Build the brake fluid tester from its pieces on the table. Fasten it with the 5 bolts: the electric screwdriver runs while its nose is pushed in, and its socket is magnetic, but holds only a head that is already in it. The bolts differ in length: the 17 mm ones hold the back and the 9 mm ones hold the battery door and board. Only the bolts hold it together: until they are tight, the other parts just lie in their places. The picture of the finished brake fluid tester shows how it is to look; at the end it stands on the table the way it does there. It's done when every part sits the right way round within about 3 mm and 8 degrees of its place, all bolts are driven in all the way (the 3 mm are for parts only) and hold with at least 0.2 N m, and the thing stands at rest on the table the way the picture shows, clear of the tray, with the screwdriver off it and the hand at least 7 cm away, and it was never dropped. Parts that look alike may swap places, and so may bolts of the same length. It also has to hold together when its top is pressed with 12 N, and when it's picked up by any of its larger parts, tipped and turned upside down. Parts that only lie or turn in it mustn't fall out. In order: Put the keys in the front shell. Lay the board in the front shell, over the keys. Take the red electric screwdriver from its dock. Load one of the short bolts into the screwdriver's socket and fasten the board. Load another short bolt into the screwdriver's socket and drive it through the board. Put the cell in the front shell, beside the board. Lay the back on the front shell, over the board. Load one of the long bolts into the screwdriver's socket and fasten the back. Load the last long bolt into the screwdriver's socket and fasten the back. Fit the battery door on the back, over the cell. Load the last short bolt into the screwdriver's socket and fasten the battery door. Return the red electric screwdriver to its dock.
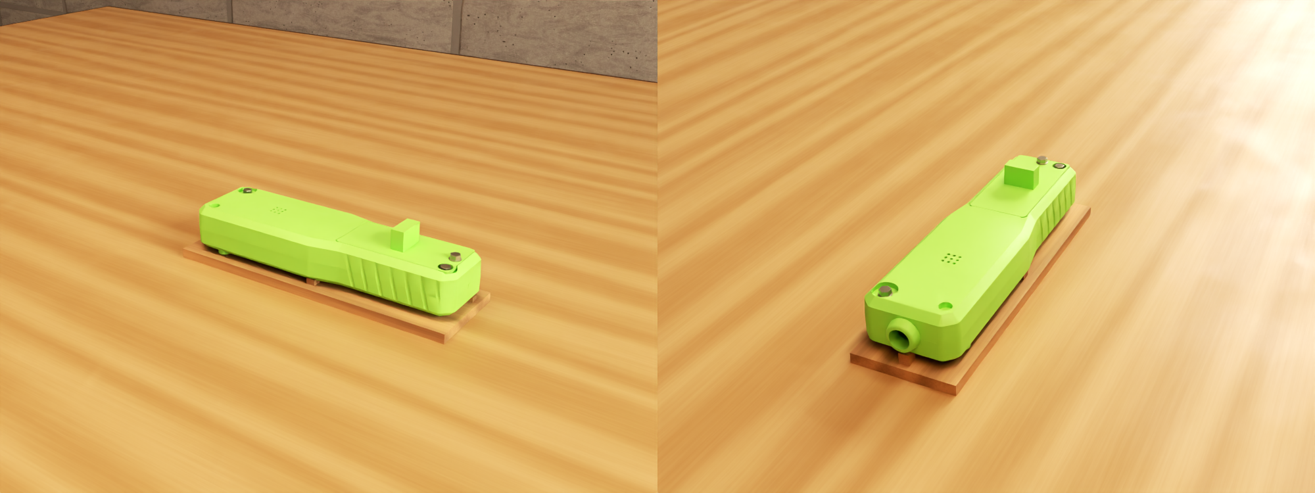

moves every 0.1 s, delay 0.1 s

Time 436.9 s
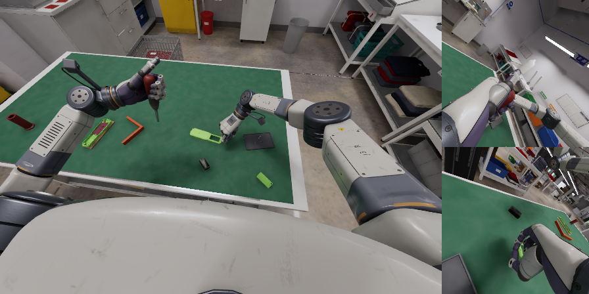C560 R509658352492600497419492442000t519540605i520553607m507545563r490543556l478542551e567576310 L461572339595500469469500405000t565404579i521461581m505465575r489472564l472458574e374594259 E509560

hold
hold
hold
hold
hold
hold
hold
hold
hold
hold
hold
hold
hold
hold
hold
hold
hold
Rt500505498
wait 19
R500499500t501508496i501491494
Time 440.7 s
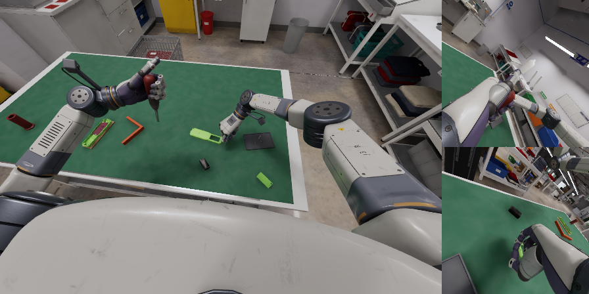C560 R509658352492600497419492442000t519540605i520553607m507545563r490543556l478542551e567576310 L461572339595500469469500405000t565404579i521461581m505465575r489472564l472458574e374594259 E509560

R501498500t502514491i502486489m500500501r500500501l500500501
R503495500501499501500t502515490i503485488
R505492500502498501500t503516490i504484488m500501500r500501500
R508489501503497502500
R511487501504496503500t502516490m500500499l500500499
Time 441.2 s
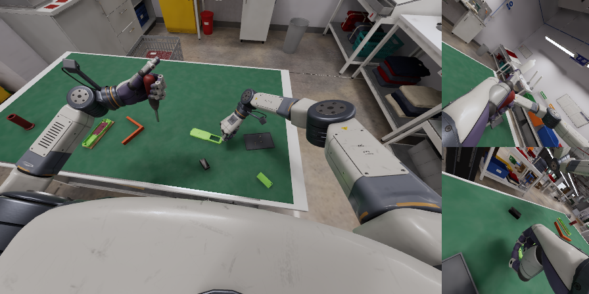C560 R510656352491600498420492441000t519541605i519553607m507545563r490543557l478542552e569574310 L461572339595500469469500405000t565404579i521461581m505465575r489472564l472458574e374594259 E509560

R514485501505495504500
R516481502507493505500
R519479502508492506500 L501500500
R522477503509490507500 L503501501500500500500
R524478503509490508500 L505503502500500499500
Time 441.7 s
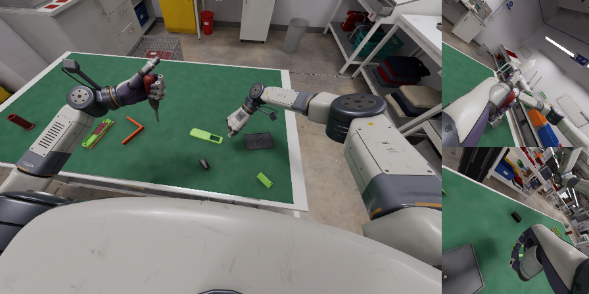C560 R517647353484598507427493432000t519541605i519553607m507545563r490543556l478542551e581568309 L461572339595500469469500405000t565404579i521461581m505465575r489472564l472458574e374594259 E509560

R526478504509489509500 L507505504499499498500
R526479503508489509500 L510507506499499498500
R526479503508489509500 L514510507499499498500
R525480503508490510500 L518511508499499497500
R522482501508490511500 L523512508498500496500
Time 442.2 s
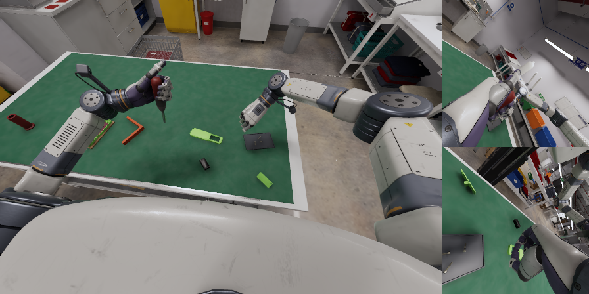C560 R531635356464592519444495417000t519541605i519553607m507545563r490543556l478542551e597564303 L467575342595495470470500404000t565404579i521461581m505465575r489472564l472458574e379600262 E509560

R519483499508491512500 L529512508498500496500
R515486497508492512500 L535511507499500496500e520516515
R512488496508493512500 L539510506499501496500
R507491493508493513500 L541509504499502496500
R503493492508494514500 L542507502499502497500
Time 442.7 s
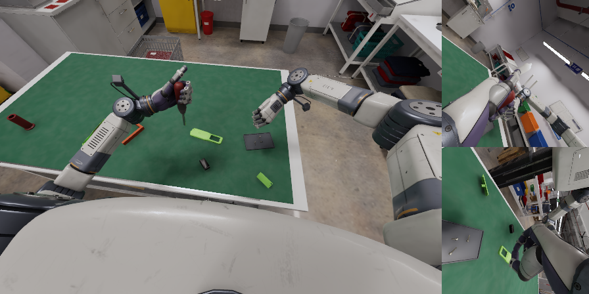C560 R538627355443578525458498409000t519541605i519553607m507545563r490543556l478542551e606565297 L483581346594486469469500405000t565404579i521461581m505465574r489472564l472458574e391610270 E509560

R499495489507495515500 L542504499500503497500e524513518
R497497488507496515500 L542502498501503498500
R494498486507497515500 L542501496501503498500
R494498486507497515500 L542499494501504498500
R493499486507497516500i504484487 L542498492501504499500i500500495e523505517
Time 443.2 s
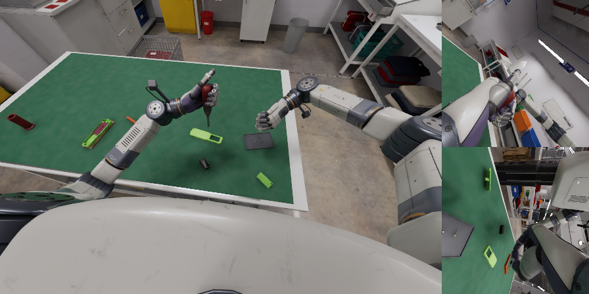C560 R536624349423557529465500406000t519541605i519553607m507545563r490543556l478542551e612572289 L505583345591480464463502407000t565404579i521461581m505465574r489472564l472458574e405617278 E509560

R493499487507497515500 L541497490502504499500
R494500488506497514500 L537496489502503500500
R494500490505497513500 L533496489502503500500r500499497e517501513
R494500491504497512500 L527496490502503500500
R495499492504498510500t501516490 L523497492502503500500
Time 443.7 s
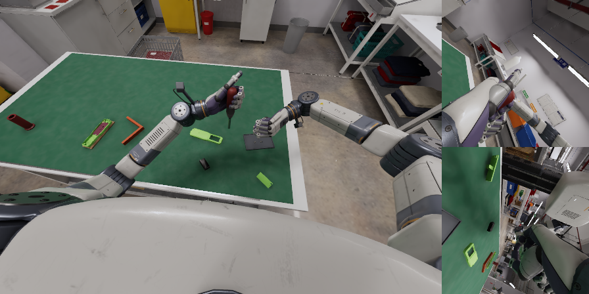C560 R532623343411534529470502405000t519541605i519553607m507545563r490543556l478542551e614578285 L523581340588479458458505410000t565404579i521461581m505465574r489472564l472458574e414618284 E509560

R496500493503498508500 L518497493501502500500
R497500495502499507500 L514497494501502500500
R498500496501499505500 L509498496
R498500497 L506498498
R499499499501500501500 L503499499
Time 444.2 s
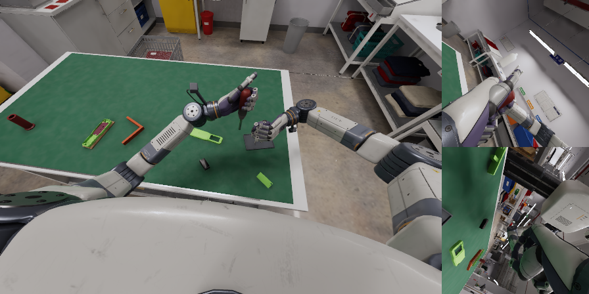C560 R530622340406520528472502404000t519541606i519553607m507545563r490543556l478542551e614583283 L532580337586479454454507412000t565404579i521461581m505465574r489472564l472458574e420619287 E509560

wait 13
Rt501515491
hold
Ri504483487
hold
hold
Rt501516490
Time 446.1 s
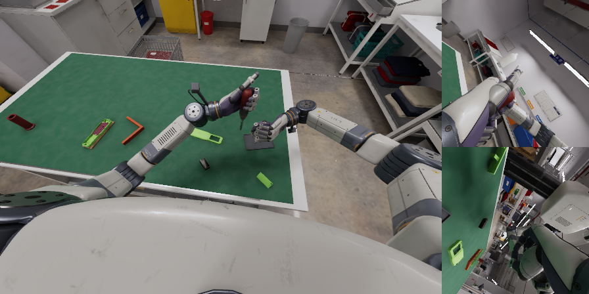C560 R530622340406519528472503404000t519541606i519553607m507545562r490543556l478542551e614583282 L533580337586479454454507411000t565404579i521461581m505465574r489472564l472458574e420619287 E509560

hold
hold
hold
hold
Ri504483486
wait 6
Rt500516490
hold
hold
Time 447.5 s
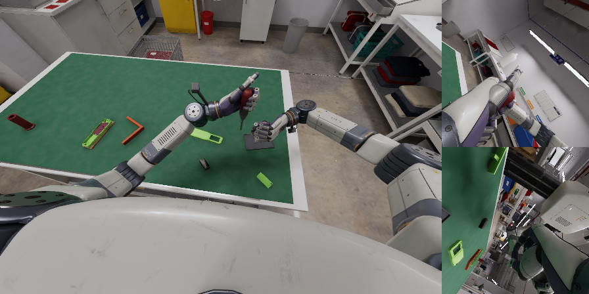C560 R530622340406519528472503404000t518541606i519553607m507545562r490543556l478542551e614583282 L533580337586479454454507411000t565404579i521461581m505465574r489472564l472458574e420619287 E509560

hold
hold
hold
hold
hold
hold
hold
hold
hold
hold
hold
hold
hold
hold
hold
Rt500515491
hold
hold
hold
hold
hold
hold
hold
hold
hold
hold
Ri504483485
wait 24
Rt499515491
R499501500t499513493i504484487
R497502501t499511494i503486488
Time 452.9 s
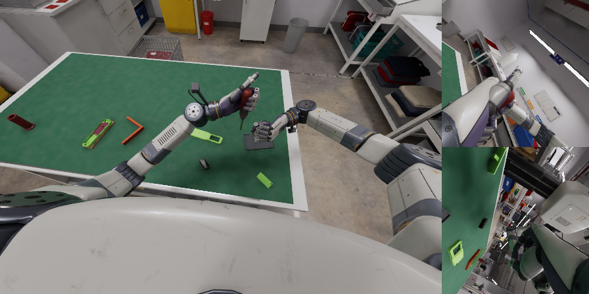C560 R530622340406519528472503404000t518541606i519553608m507545562r490543556l478542551e614583282 L533580337586479454454507411000t565404579i521461581m505465574r489472564l472458574e420619287 E509560

R494504501t499509496i503488490
R489507502t499507496
R485509503t499507497i503489491
R483510504t499506497i503490492
R483509504i502490492
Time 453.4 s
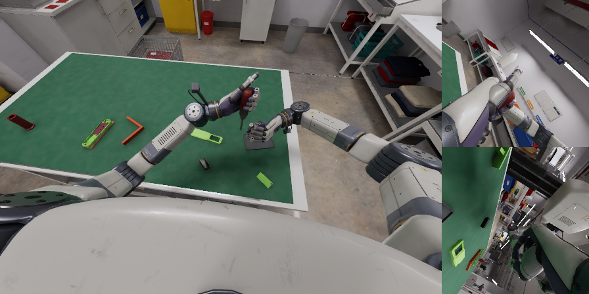C560 R524626341406519528472503404000t517541606i519553608m507545562r490543556l478542551e609586285 L533580337586479454454507411000t565404579i521461581m505465574r489472564l472458574e420619287 E509560

R484507504i502491493
R486504504t499505498
R490503503
R494501501i501492493
R497501500t501505498
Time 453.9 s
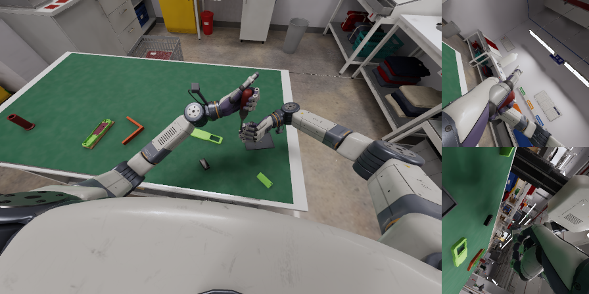C560 R518628343406519528472503404000t516541606i520553608m507545562r490543556l478542551e605588288 L533580337586479454454507411000t565404579i521461581m505465574r489472564l472458574e420619287 E509560

hold
Rt502502499i501495496m500500501r500499500l501500501
Ri501496497m500499503r500499502l501499502
Rm500499504r500499503l501499503
hold
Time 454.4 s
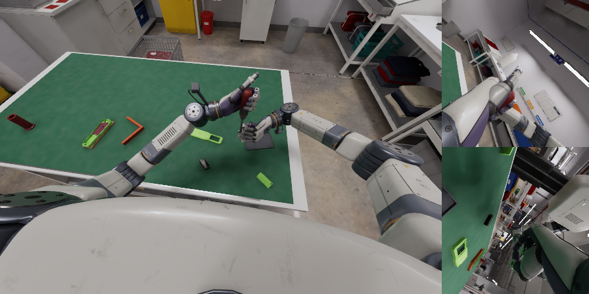C560 R518628343406519528472503404000t517540606i519553607m507544565r490542558l479541553e605588288 L533580337586479454454507411000t565404579i521461581m505465574r489472564l472458574e420619287 E509560

Rt501503499i501495496
Rt501504498
R500499500t501505498i501494496m500500499r500500499l500500499
Rm500501498l500501499
Rt501506497i501493495r499500498l500501499
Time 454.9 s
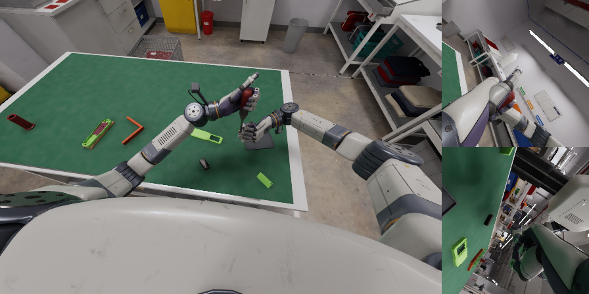C560 R518628343406519528472503404000t517540606i519553607m507544565r490542559l478541553e605588288 L533580337586479454454507411000t565404579i521461581m505465574r489472564l472458574e420619287 E509560

R500500500i502493495m500501498l500501499
Rr500501498l500500499
Rl500500499
Rm500500499
Rt502506497
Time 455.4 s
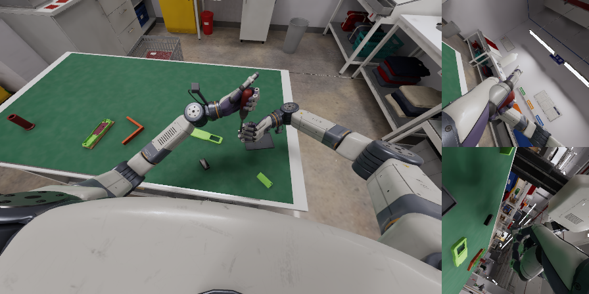C560 R518628343406519528472503404000t517540606i522552607m507545563r490543556l478541551e605588288 L533580337586479454454507411000t565404579i521461581m505465574r489472564l472458574e420619287 E509560

hold
hold
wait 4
Rt503506497
hold
hold
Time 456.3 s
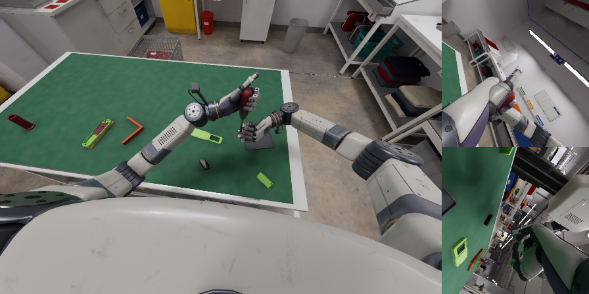C560 R518628343406519528472503404000t517540606i522552607m507545563r490543556l478541551e605588288 L533580337586479454454507411000t565404579i521461581m505465574r489472564l472458574e420619287 E509560

hold
hold
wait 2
Rt503507497i499493495
hold
hold
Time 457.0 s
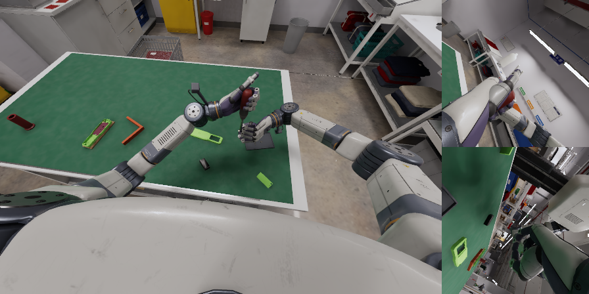C560 R518628343406519528472503404000t518540606i524552607m507545563r490543556l478541551e605588288 L533580337586479454454507411000t565404579i521461581m505465574r489472564l472458574e420619287 E509560

hold
Ri496493495
hold
hold
hold
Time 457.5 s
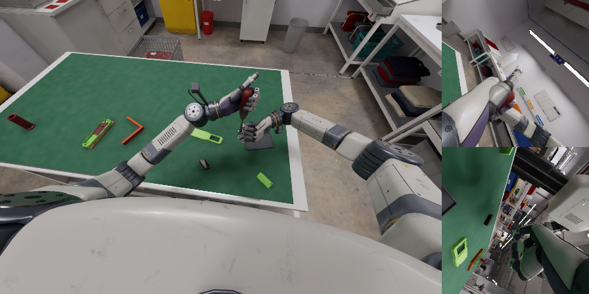C560 R518628343406519528472503404000t518541606i524552607m507545563r490543556l478541551e605588288 L533580337586479454454507411000t565404579i521461581m505465574r489472564l472458574e420619287 E509560

hold
Rt503507496
Ri497493495
hold
hold
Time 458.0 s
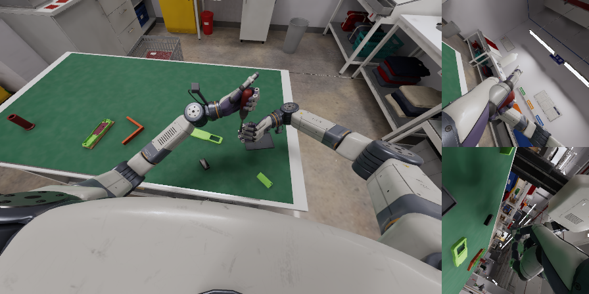C560 R518628343406519528472503404000t518541606i523552607m507545563r490543556l478541551e605588288 L533580337586479454454507411000t565404579i521461581m505465574r489472564l472458574e420619287 E509560

hold
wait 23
Rt503508495
hold
Ri497493495
hold
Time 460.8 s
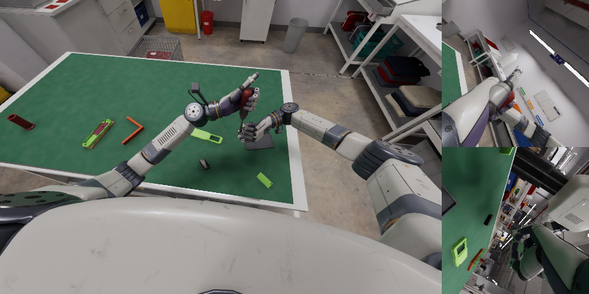C560 R518628343406519528472503404000t519540606i523552607m507545563r490543556l478541551e605588288 L533580337586479454454507411000t565404579i521461581m505465574r489472564l472458574e420619287 E509560

Ri500494496
Ri501495497
hold
Ri500494496
Rt500507496
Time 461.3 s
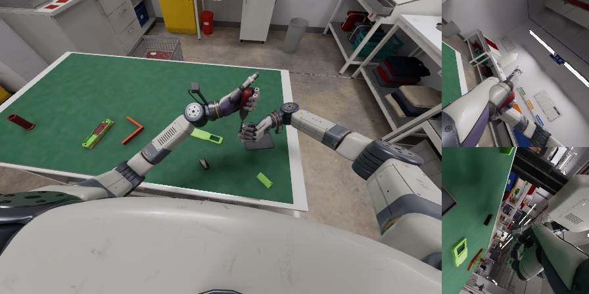C560 R518628343406519528472503404000t521540606i519553607m507545563r490543556l478541551e605588288 L533580337586479454454507411000t565404579i521461581m505465574r489472564l472458574e420619287 E509560

hold
hold
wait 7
Rt499507496
L500499500501498500500e497498501
L500499501501496500500
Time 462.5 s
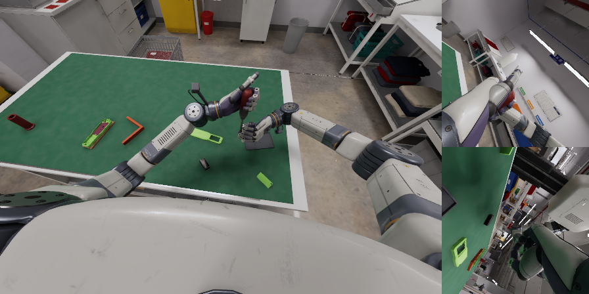C560 R518628343406519528472503404000t520540606i519553607m507545563r490543556l478541551e605588288 L533580337586479454454507411000t565404579i521461581m505465574r489472564l472458574e420619287 E509560

L501500502501492501500
L501500502501489501500
L501500502501488501500
L504497501501489500500e477475523
L503498501501489500500e469453541
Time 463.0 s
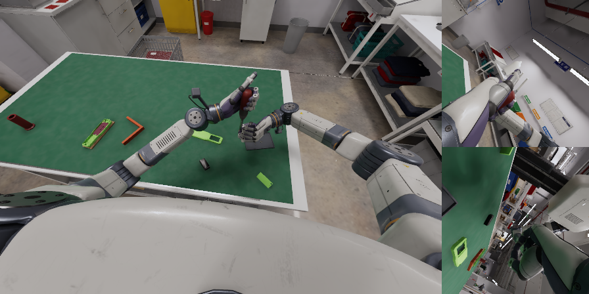C560 R518628343406519528472503404000t520541606i519553607m507545563r490543556l478541551e605588288 L534581338592480466467508406000t565404579i521461581m505465574r489472564l472458574e416617288 E509560

L500499502501488499500e472447543
R500500500 L498504506501487501500
L500502503501490501500
L501500501500493501500
hold
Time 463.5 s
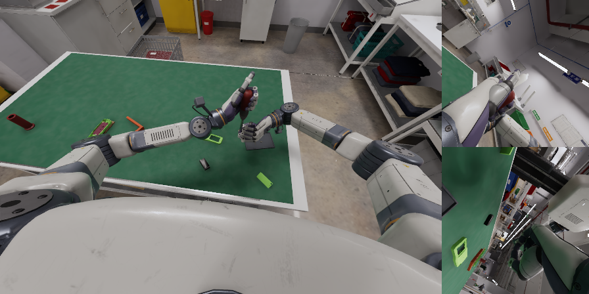C560 R518628343406519528472503404000t520541606i519553607m507545563r490543556l478541551e605588288 L535580340597480485487510401000t565404579i521461580m505465574r489472564l472458574e407599303 E509560

hold
Rt499507495
hold
hold
Rt499507496
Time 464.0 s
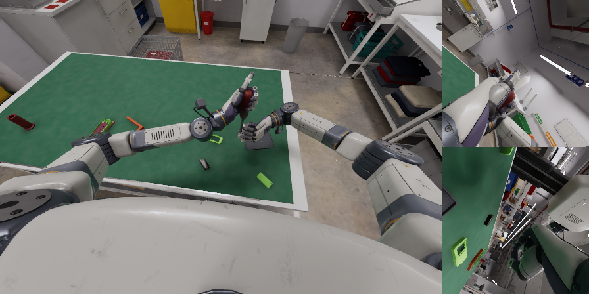C560 R518628343406519528472503404000t519540606i519553607m507545563r490543556l478541551e605588288 L535580340597480488490510401000t565404579i521461580m505465574r489472564l472458574e407599304 E509560

hold
hold
hold
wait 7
Rt499507496
hold
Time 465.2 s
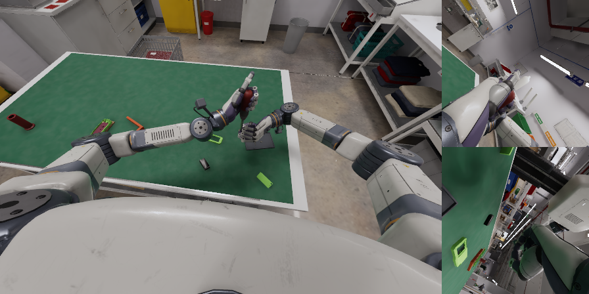C560 R518628343406519528472503404000t519541606i519553607m507545563r490543556l478541551e605588288 L535580340597480488490510401000t565404579i521461580m505465574r489472564l472458574e407599304 E509560

hold
hold
hold
hold
Ri502493496
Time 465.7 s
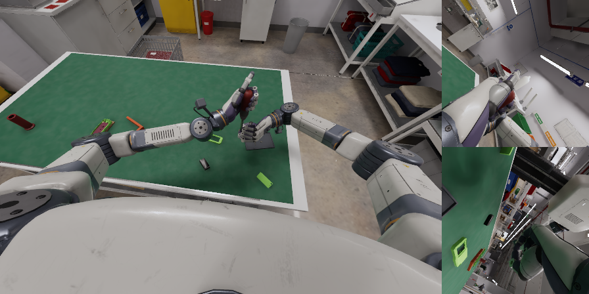C560 R518628343406519528472503404000t518541606i519553607m507545563r490543556l478541551e605588288 L535580340597480488490510401000t565404579i521461580m505465574r489472564l472458574e407599304 E509560

hold
hold
hold
hold
hold
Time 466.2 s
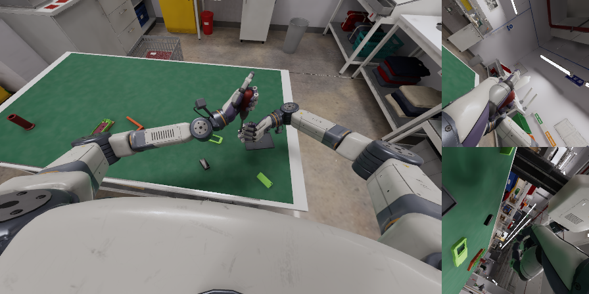C560 R518628343406519528472503404000t517541606i521553608m507545563r490543556l478541551e605588288 L535580340597480488490510401000t565404579i521461580m505465574r489472564l472458574e407599304 E509560

hold
Rt502507496
hold
hold
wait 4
Ri499493495
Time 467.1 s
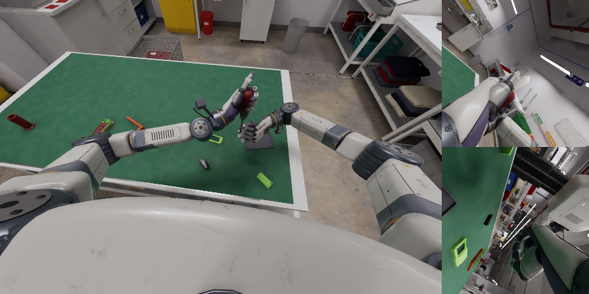C560 R518628343406519528472503404000t517541606i521553608m507545563r490543556l478541551e605588288 L535580340597480488490510401000t565404579i521461580m505465574r489472564l472458574e407599304 E509560

hold
hold
hold
Rt502507496
hold
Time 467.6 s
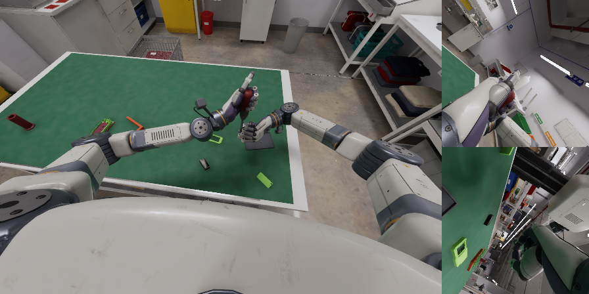C560 R518628343406519528472503404000t517541606i519553608m507545563r490543556l478541551e605588288 L535580340597480488490510401000t565404579i521461580m505465574r489472564l472458574e407599304 E509560

hold
hold
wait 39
Rt501506497
hold
R500500500500499500500
